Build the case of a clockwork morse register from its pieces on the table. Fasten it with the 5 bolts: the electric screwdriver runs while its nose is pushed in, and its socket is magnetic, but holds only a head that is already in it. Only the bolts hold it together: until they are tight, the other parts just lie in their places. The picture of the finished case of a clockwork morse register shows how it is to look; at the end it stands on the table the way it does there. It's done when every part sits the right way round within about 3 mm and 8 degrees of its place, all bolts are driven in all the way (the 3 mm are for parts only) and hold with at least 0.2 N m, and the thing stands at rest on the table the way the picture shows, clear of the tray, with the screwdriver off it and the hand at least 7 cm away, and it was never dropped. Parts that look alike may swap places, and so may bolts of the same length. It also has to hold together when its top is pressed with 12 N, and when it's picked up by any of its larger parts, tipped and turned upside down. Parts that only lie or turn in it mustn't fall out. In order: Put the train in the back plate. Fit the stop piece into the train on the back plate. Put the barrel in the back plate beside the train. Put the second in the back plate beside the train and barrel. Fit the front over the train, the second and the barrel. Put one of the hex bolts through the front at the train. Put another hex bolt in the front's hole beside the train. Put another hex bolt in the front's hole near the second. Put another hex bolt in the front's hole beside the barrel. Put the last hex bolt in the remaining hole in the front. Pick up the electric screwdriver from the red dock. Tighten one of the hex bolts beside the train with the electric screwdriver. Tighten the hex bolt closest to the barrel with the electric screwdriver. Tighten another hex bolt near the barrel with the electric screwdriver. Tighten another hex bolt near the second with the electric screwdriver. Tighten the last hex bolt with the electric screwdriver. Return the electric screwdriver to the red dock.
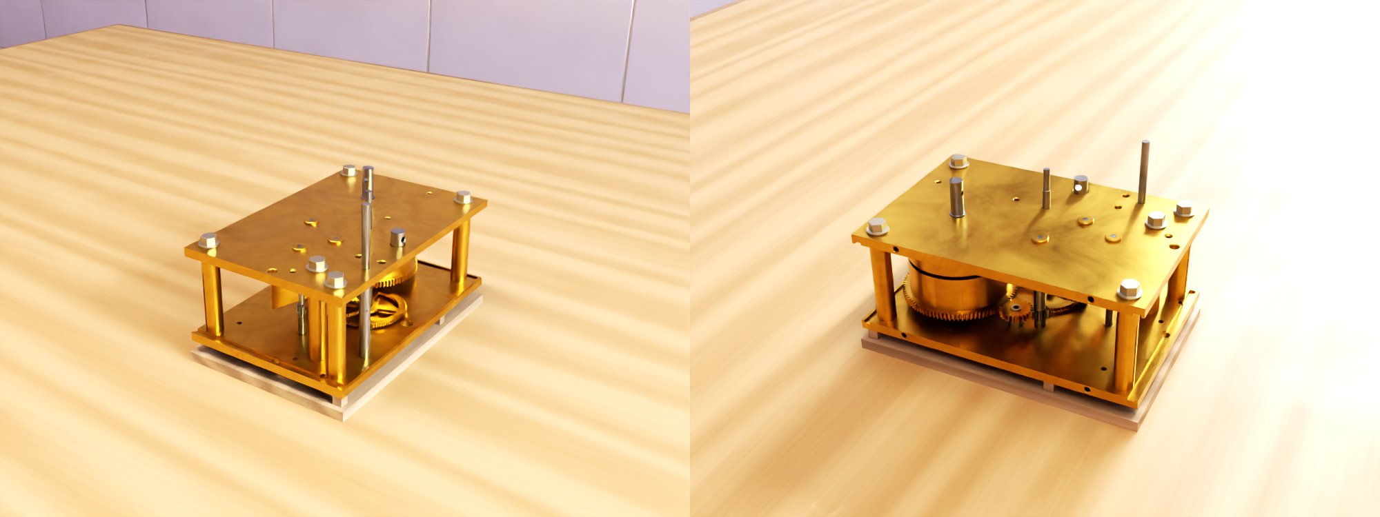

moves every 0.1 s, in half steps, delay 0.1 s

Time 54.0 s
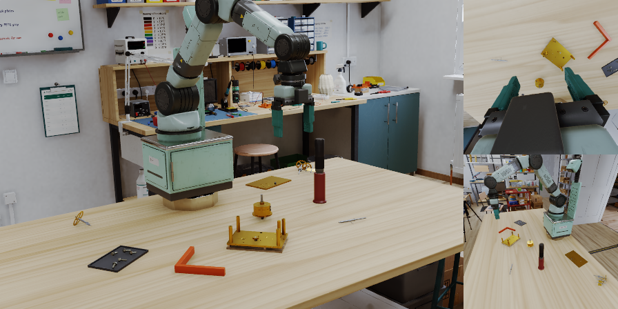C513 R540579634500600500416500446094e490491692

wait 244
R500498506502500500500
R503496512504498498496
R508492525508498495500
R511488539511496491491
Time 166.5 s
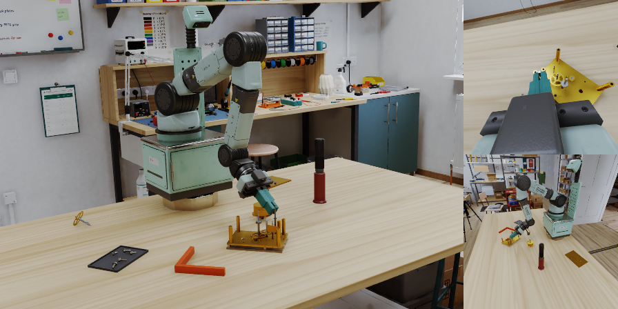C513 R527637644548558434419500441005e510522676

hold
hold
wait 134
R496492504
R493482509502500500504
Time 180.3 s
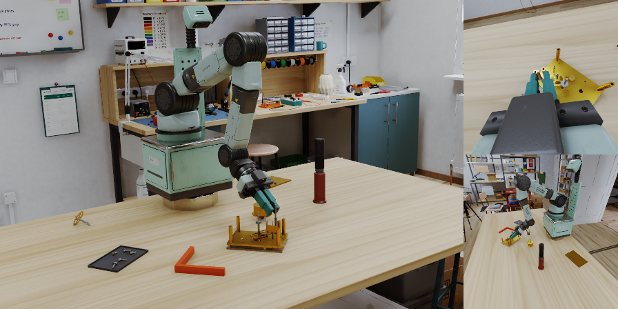C513 R527637644548558434419500441013e510522676

R486468521506502500500
R481458536514502499506
R486468545534506497500
R492490551556510495505
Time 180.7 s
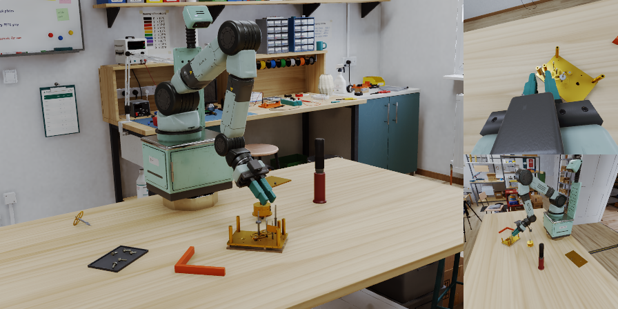C513 R523630650548563439419505442019e506514678

R495504557568514498500
R493508559573518506505
R493508561568522516500
R491508563560524527500
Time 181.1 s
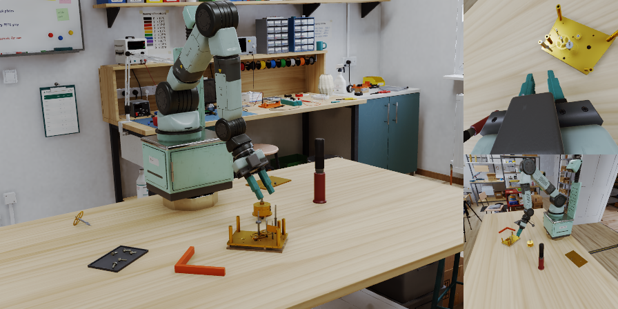C513 R522631662541586470412529462029e490500680

R487506563549528538500
R485504561540532547500
R490502549526526542500
R495500535515518531504
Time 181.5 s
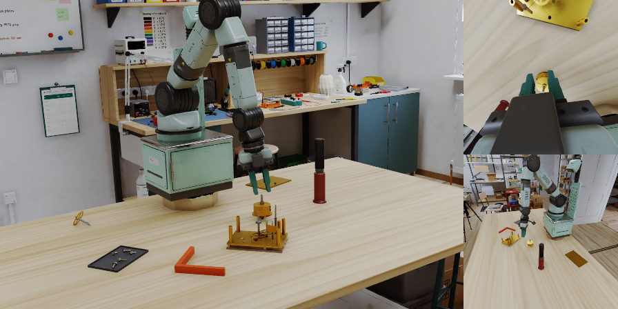C513 R520632675512599496401511489029e492495688

R498500518505510518500
R499500506503504508500
R500500500500502502497
R500500498500500500500
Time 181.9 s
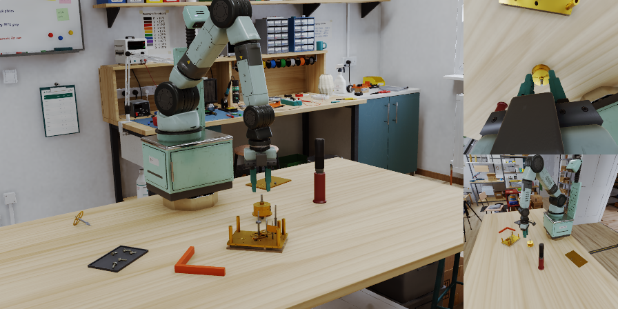C513 R519632678500600500400500496033e501495696

hold
hold
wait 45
R500502502
R500504506
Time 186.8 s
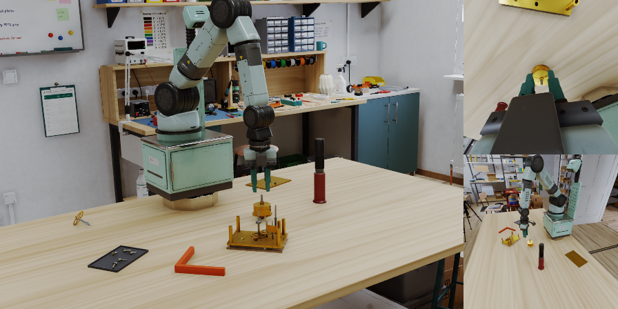C513 R519632678500600500400500496029e501495696

R501506512500500500496
R502510522
R502516530500500500495
R503522536
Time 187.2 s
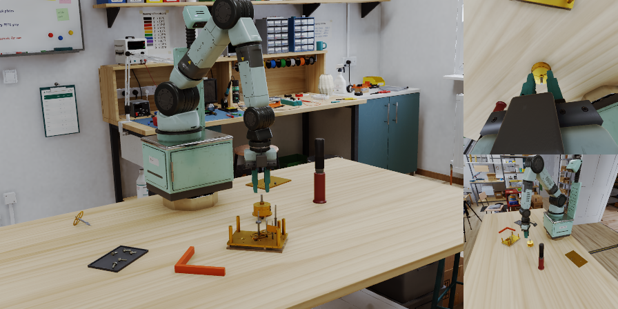C513 R519633682500600500400500496022e502496697

R501526536
R502530526
R501530516
R501524508
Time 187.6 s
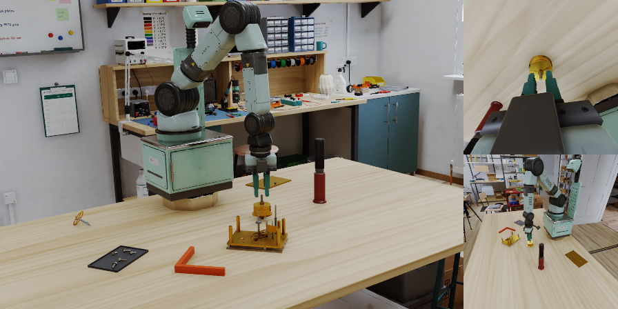C513 R520639688500600500400500496022e507500698

R500516502500500500503
R500508498
hold
R500500500500500500495
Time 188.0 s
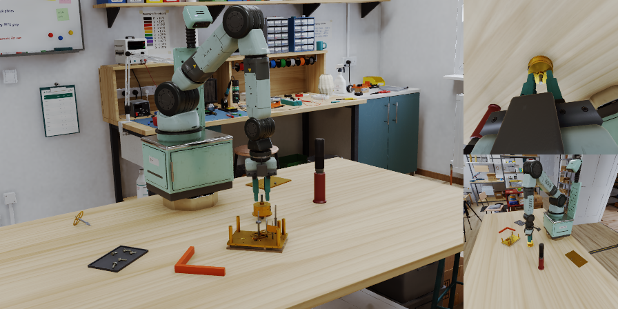C513 R520642688500600500400500496025e510503696

R500500500500500500475
hold
hold
hold
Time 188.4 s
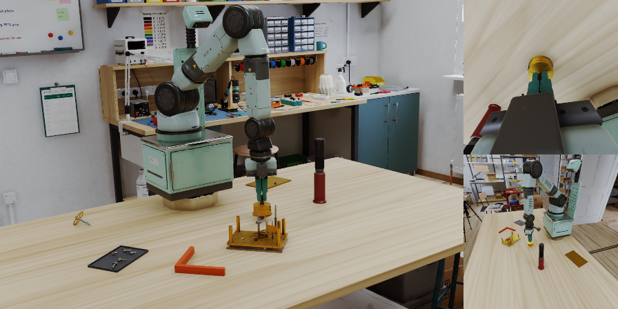C513 R520642688500600500400500496006e510503696

hold
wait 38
R500492500
R500482500
R500460498500498500500
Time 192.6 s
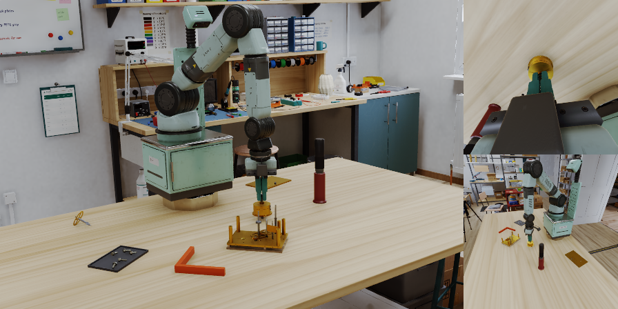C513 R520641688500600500400500496006e510502696

R500436494500492500500
R494432480500474500500
R489440461500452500500
R486456449500438500500
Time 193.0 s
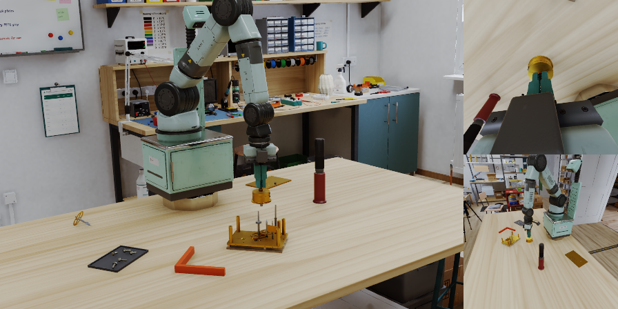C513 R519630686500600500402500482006e502493701

R485464445500430500500
R483472445500430500500
R483476443500430500500
R483478443500430500500
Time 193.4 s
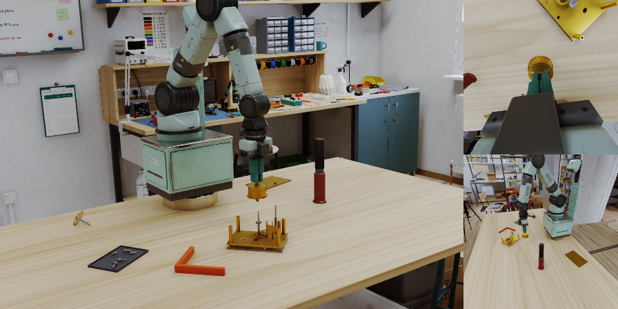C513 R515623674500600500423500436006e490489695

R483480445500430500500
R483482443500428498500
R485486443500428498500e448508458
R485488445500430500500
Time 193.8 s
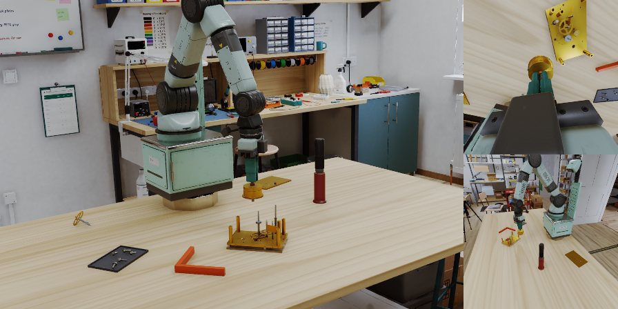C513 R511619662500600501467501406006e480489687

R483490443500430500500
R483494445500432498500
R483496443498430498500
R483498445498430500500
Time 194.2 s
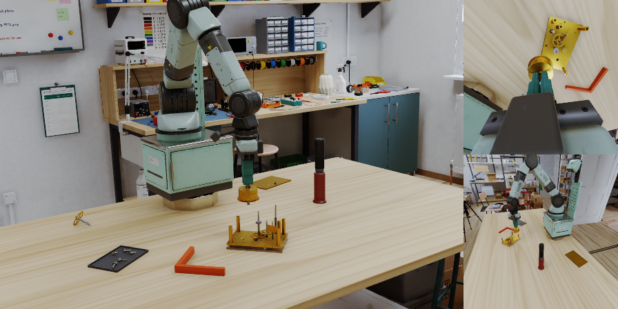C513 R508618650500600501518501402006e470492679

R484502447500430500500
R486514449500434500500
R489526459500446498500
R492538473500464498500
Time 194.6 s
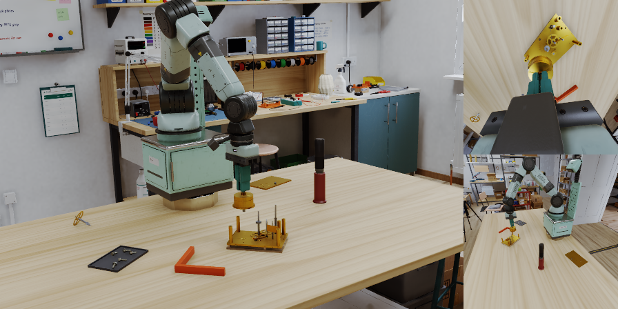C513 R504620638500600500563500423006e462498671

R497546488500484500500
R500550498
R500550500
R500540500
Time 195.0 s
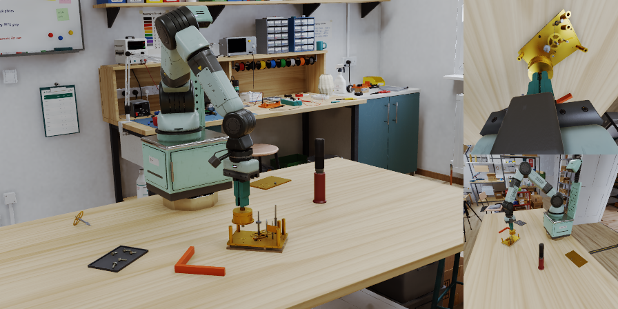C513 R504630636500600501572500431006e462506664

R500528500
R500516500
R500504500
hold
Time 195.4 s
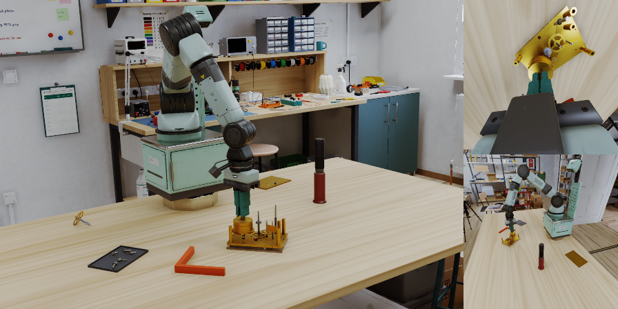C513 R504636636500600500572500430006e465510661

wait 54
R500498500
R500502500500500498500
R500506498
R498508498500500498500
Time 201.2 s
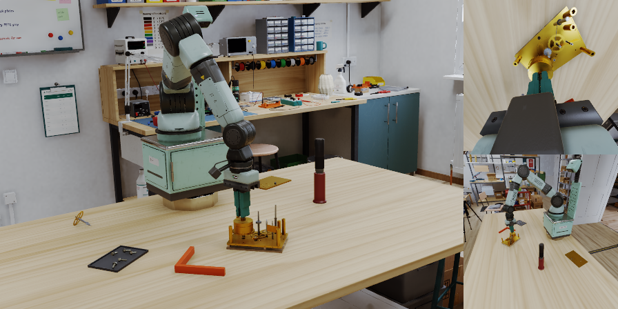C513 R504637636501600500572499430006e465510661

R500506500
hold
hold
hold
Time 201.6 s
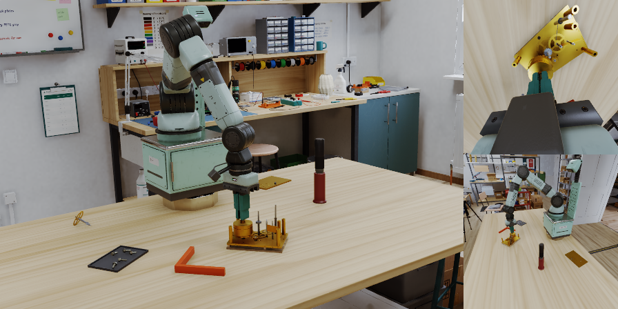C513 R503638636502600500572499430006e465511660

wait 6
R500498500
R500502500500502500500
R500504500
R500504500500502500500
hold
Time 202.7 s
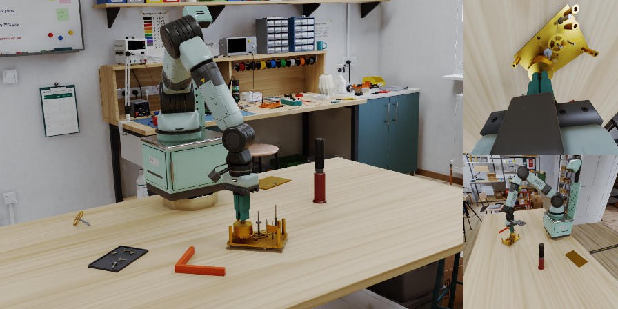C513 R503639636501600500571499430006e466512660

R500502500500502500500
hold
R498502500500498500500
R498502500500496500500
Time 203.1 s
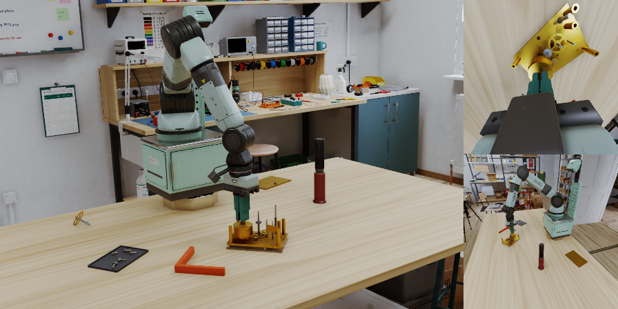C513 R503640636501600500570499429006e466512660

R500502500500494500500
R500502500
hold
R500500500500502500500
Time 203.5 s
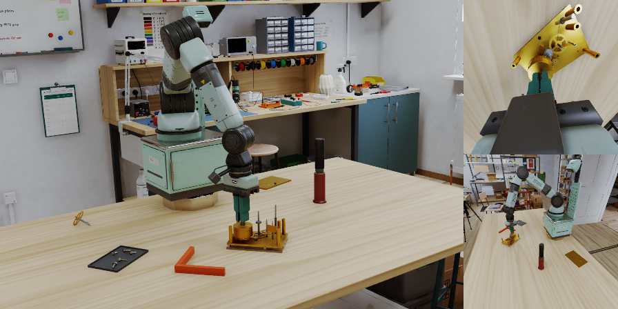C513 R503640636502600500573499431006e466512659

hold
hold
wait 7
R500500500500500500515
R500500500500500500512
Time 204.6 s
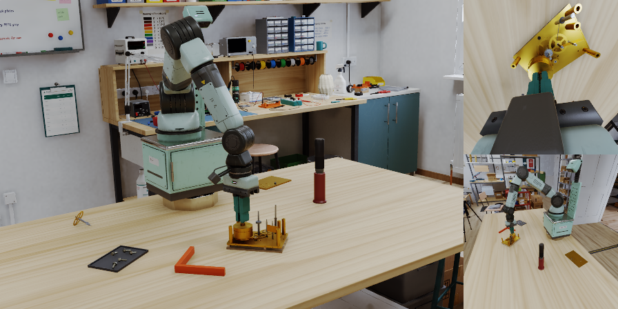C513 R503640636502600500572499431006e466512659

hold
hold
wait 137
R500492500
R500482500
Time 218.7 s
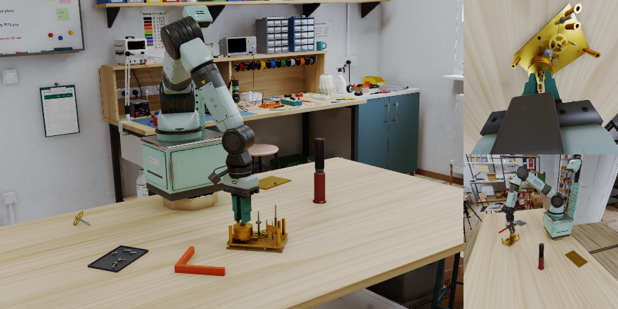C513 R503640636502600500572499431018e466512659

R498464498500502500500
R494448497502506500500
R470452482508526499500
R445466468514548497504
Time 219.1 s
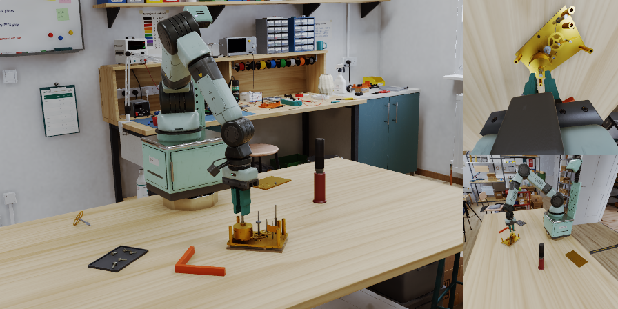C513 R503633635502600500571499429018e463508662

R427486466516562497500
R415496469518568497500
R410502475520570498500
R408504484520570498500
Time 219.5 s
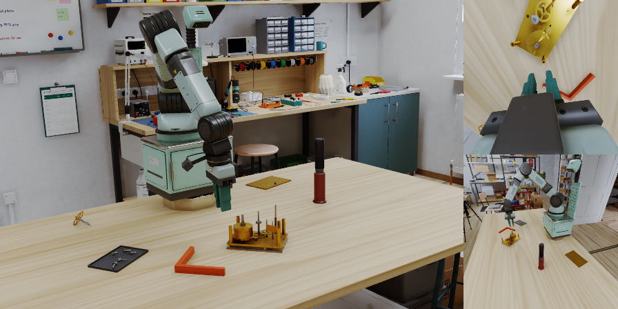C513 R488629629506599510535507407022e449508661

R405506490522570498500
R401506496522568498500
R398508499522568498500
R400508502522566500500
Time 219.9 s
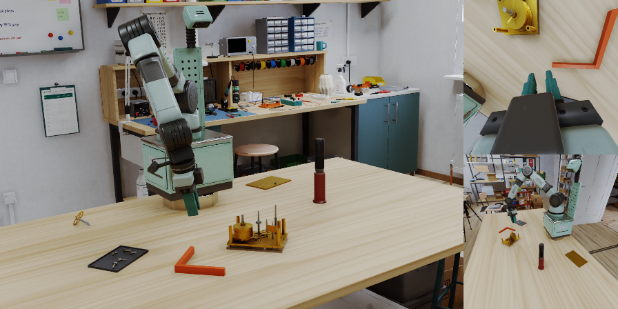C513 R467630627516597520484523404022e434511662

R396508509524568500500e427520512
R401508514524566498504
R397510519526566498500
R399508520526564498500
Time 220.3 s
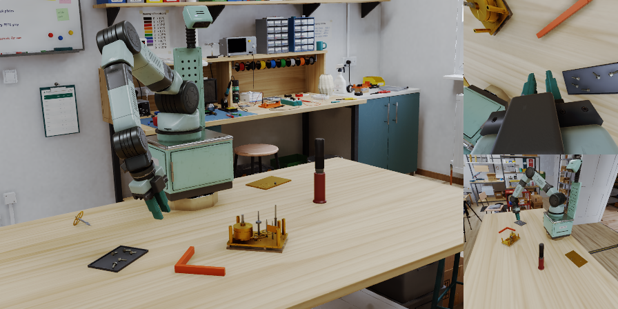C513 R446631628529592526441538429022e418514665

R400508526528564498500
R404508530528562498500
R406510534528562498500
R405510538530562498500
